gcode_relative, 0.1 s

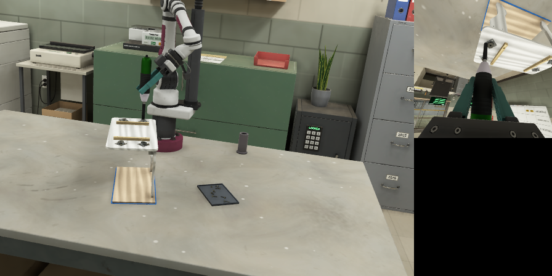R 290 -12 305, 36 -62 -70, 86 50 0, 35. Camera 1778 473 669, -94 -15 -32, -19 98 9

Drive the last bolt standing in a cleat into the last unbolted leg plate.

G91 G1 X0.0 Y0.0 Z0.0 A0.0 B0.0 C0.0 S25.6
